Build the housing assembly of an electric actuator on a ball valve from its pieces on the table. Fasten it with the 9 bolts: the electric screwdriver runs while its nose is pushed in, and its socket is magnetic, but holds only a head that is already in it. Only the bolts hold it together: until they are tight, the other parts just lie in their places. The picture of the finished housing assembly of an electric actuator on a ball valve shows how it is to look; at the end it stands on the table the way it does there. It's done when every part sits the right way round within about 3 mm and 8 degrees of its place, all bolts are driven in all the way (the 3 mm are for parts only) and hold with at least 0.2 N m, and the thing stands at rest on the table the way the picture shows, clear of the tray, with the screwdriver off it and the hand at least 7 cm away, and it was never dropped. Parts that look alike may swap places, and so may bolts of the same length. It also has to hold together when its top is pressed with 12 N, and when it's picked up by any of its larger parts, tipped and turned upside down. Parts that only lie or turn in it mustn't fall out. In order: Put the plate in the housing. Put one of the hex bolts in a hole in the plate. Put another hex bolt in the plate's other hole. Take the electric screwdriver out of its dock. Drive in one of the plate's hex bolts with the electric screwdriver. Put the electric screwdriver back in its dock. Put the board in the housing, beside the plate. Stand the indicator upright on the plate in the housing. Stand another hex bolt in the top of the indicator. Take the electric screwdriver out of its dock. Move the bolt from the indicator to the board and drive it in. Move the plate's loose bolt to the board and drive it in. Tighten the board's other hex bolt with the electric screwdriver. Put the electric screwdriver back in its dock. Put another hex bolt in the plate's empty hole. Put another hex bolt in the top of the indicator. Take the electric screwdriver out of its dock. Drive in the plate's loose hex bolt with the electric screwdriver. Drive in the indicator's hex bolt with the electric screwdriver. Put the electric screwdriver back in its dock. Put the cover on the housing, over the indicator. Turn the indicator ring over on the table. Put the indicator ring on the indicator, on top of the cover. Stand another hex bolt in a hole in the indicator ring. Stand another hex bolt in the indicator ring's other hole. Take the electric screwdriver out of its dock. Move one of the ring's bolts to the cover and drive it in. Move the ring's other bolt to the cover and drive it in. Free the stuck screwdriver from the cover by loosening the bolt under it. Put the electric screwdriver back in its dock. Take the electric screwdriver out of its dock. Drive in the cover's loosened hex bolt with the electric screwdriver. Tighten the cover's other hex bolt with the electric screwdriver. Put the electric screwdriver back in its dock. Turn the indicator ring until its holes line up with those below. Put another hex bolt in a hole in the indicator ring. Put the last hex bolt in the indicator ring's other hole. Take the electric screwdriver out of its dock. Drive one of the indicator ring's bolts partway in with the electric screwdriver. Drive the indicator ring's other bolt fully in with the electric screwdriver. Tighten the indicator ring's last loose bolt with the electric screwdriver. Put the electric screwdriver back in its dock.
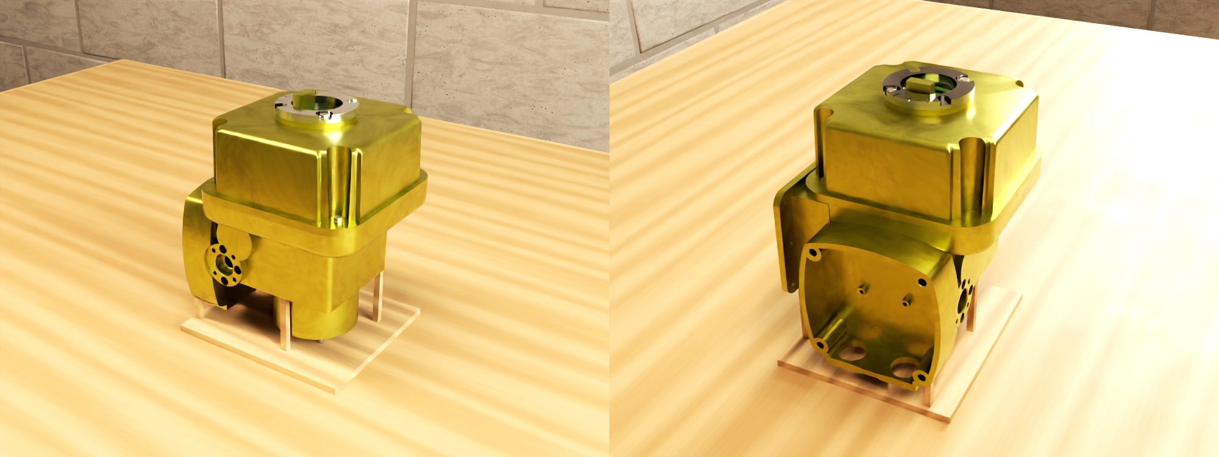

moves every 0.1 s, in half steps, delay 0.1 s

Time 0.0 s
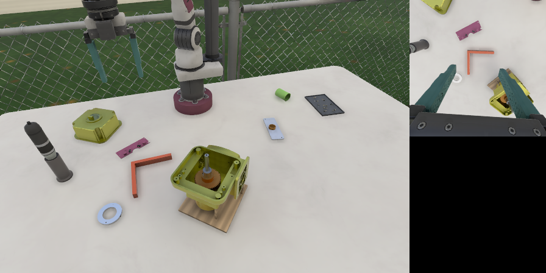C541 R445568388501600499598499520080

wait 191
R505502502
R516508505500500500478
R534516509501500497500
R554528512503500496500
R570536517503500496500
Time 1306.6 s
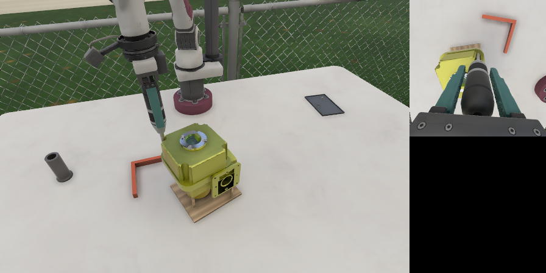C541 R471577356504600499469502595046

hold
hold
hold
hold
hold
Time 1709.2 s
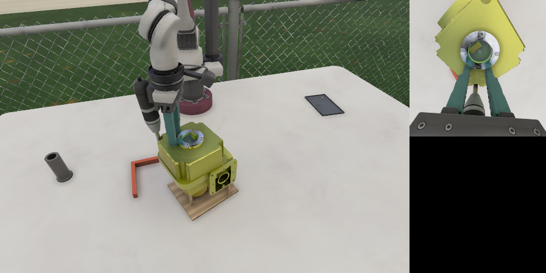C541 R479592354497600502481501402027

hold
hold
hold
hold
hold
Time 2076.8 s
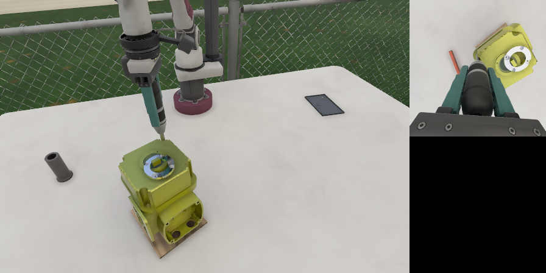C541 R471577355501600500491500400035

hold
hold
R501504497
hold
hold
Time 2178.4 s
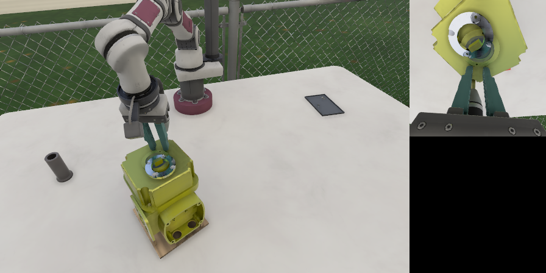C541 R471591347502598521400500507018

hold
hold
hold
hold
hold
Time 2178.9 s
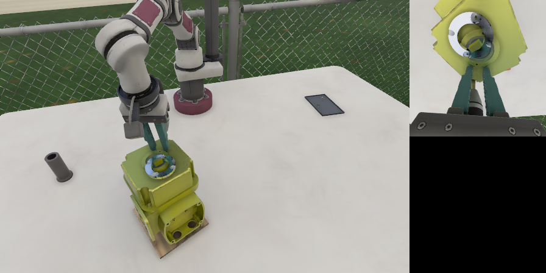C541 R471591347502598521400500507018

hold
hold
hold
hold
hold
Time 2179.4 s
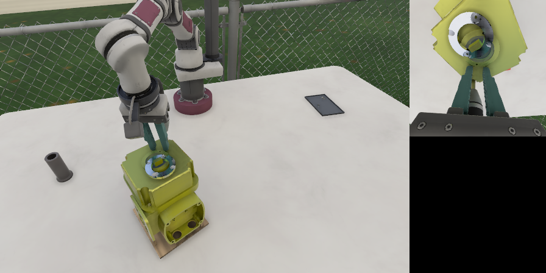C541 R471591347502598521400500507018

R499506498499500498500
R501506497497500499500
hold
R500506496497500499500
R500506496497500499500
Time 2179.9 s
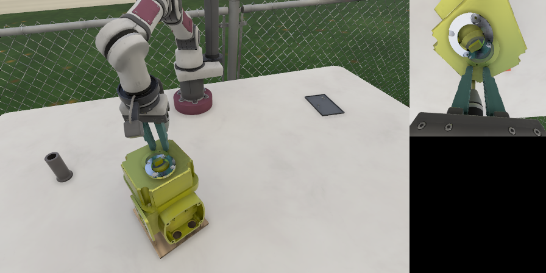C541 R471591347502598519400501508018

R498506496496500500500
hold
hold
R501504497
hold
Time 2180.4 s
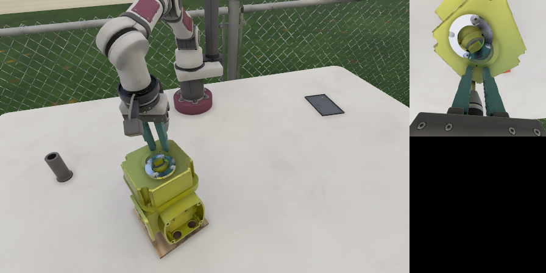C541 R471591346502598518400500508018

hold
hold
hold
hold
R499504498
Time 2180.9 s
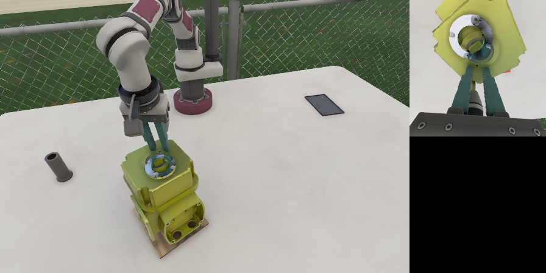C541 R471591346502598518400500508018

hold
hold
hold
hold
R499506498
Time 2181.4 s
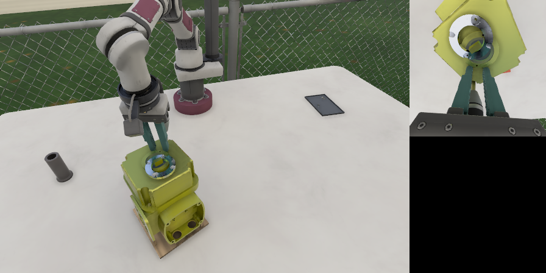C541 R471591346502598518400501508018

R499508498
R499510498
R499512498
hold
R499514498
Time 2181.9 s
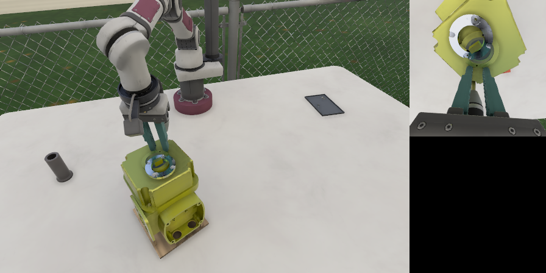C541 R471591346502598517400500508018

hold
hold
hold
hold
hold
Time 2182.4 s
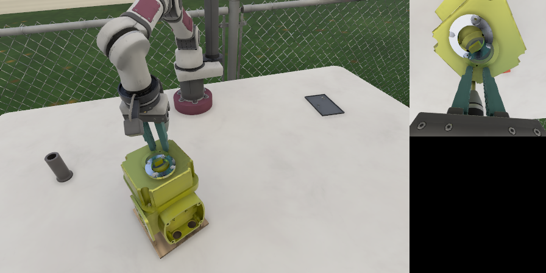C541 R471591346502598517400500508018

hold
hold
hold
hold
hold
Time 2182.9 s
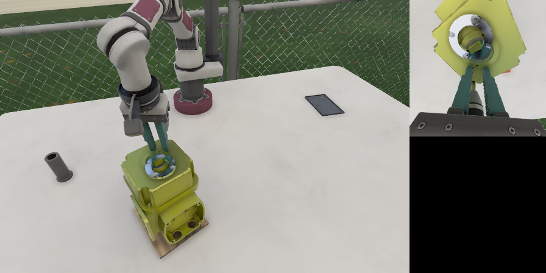C541 R471591346502598517400500508018

hold
hold
hold
hold
hold
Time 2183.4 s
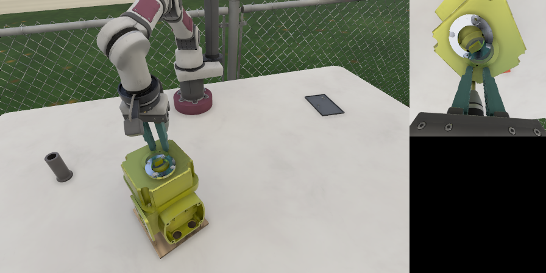C541 R471591346502598517400500508018

hold
hold
hold
hold
hold
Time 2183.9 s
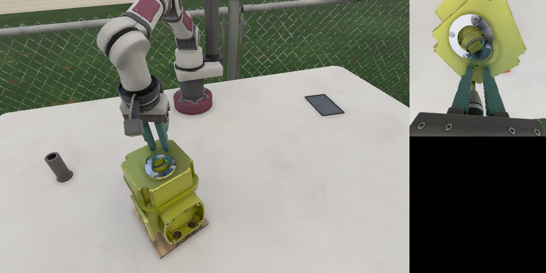C541 R471591346502598517400500508018

hold
hold
hold
hold
hold
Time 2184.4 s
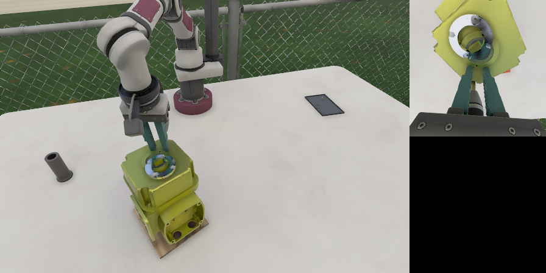C541 R471591346502598517400500508018

hold
hold
hold
hold
hold
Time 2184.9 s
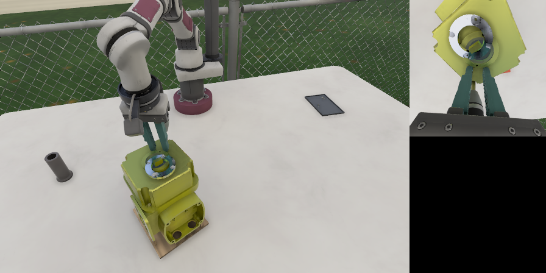C541 R471591346502598517400500508018

hold
hold
hold
hold
hold
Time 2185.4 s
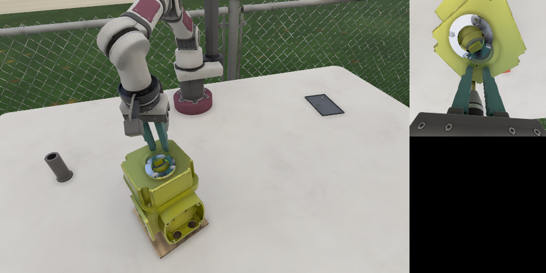C541 R471591346502598518400500508018

hold
hold
hold
hold
hold
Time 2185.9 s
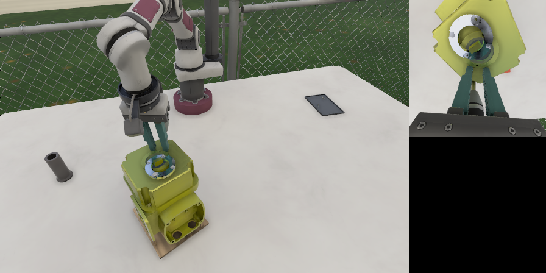C541 R471591346502598517400500508018

hold
hold
hold
hold
hold
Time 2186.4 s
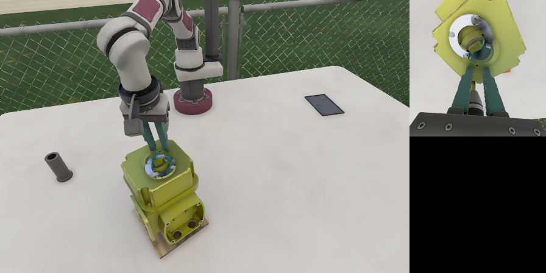C541 R471591346502598517400500508018

hold
hold
hold
hold
hold
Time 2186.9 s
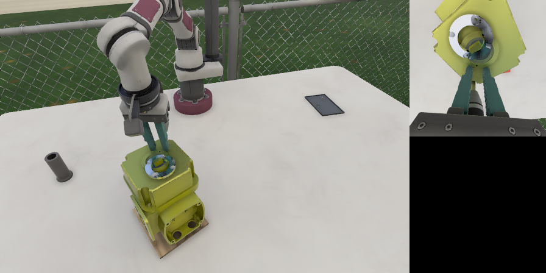C541 R471591346502598517400500508018

hold
hold
hold
hold
hold
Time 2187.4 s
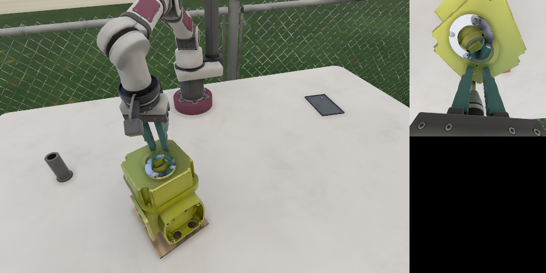C541 R471591346502598517400500508018

hold
hold
R499514498497500499500
hold
R499514498497500499500
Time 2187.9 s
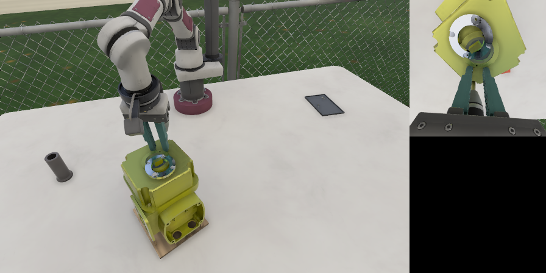C541 R471591346502599516400500508018

R499516498497498499500
R499516498495498498500
hold
hold
hold
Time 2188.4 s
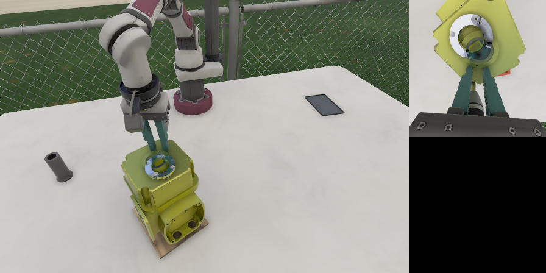C541 R471591346502599514400501508018

hold
hold
hold
hold
hold
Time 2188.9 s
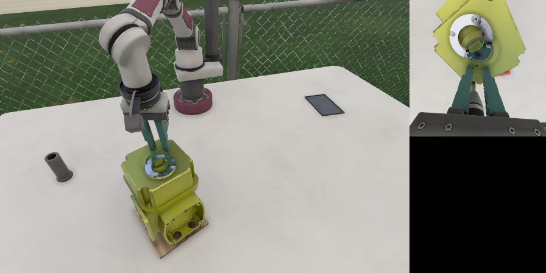C541 R471591346502599514400501508018

hold
hold
hold
hold
hold
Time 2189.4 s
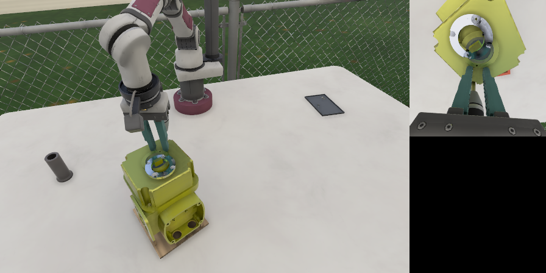C541 R471591346502599514400501508018

hold
hold
hold
hold
hold
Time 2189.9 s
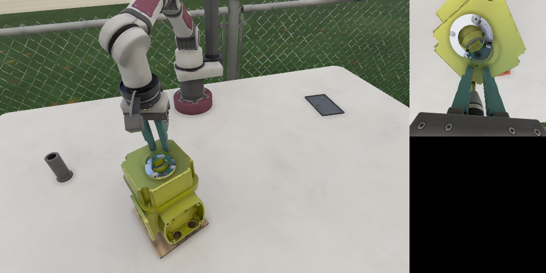C541 R471591346502599514400501508018

R499516498497500499500
hold
R499516498496500500500
R499516498496500500500
R500516500495500498500
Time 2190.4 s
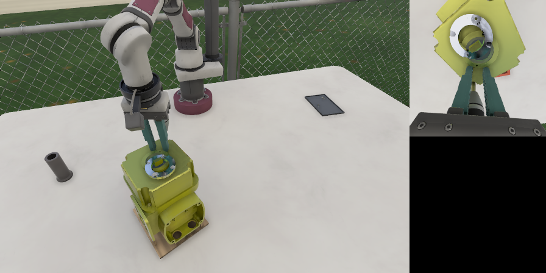C541 R471591346501599512400500508018

hold
hold
hold
hold
hold
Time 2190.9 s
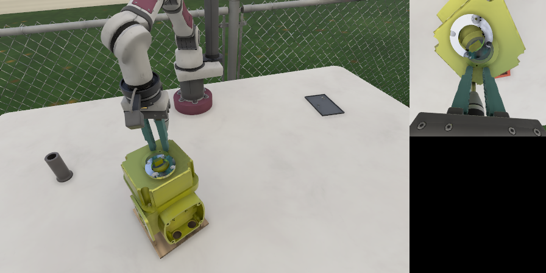C541 R471591346501599510400501508018

hold
hold
hold
hold
hold
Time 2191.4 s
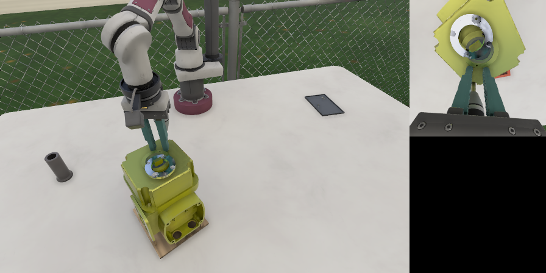C541 R471591346501599510400501508018

hold
hold
hold
hold
hold
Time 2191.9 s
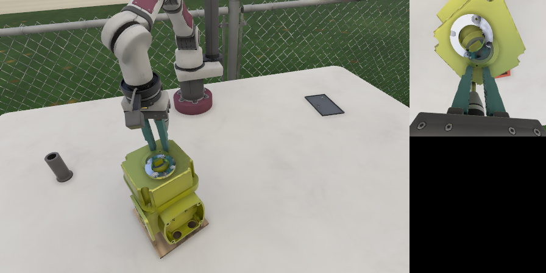C541 R471591346501599510400501508018

hold
R499514498497500499500
R499514498496500500500
R499516498493500499500
hold
